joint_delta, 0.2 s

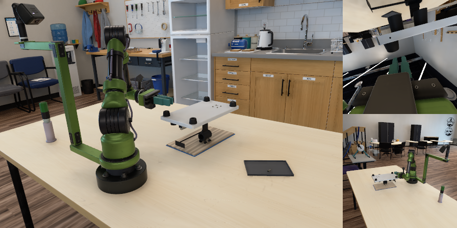R joints -41 31 2 118 -106 131 -69, 299 34 958, 14 -99 -7, 99 14 5, 11. Camera -481 -666 1258, 71 63 -32, 65 -76 -6

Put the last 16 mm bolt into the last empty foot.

R593433511516551405563505
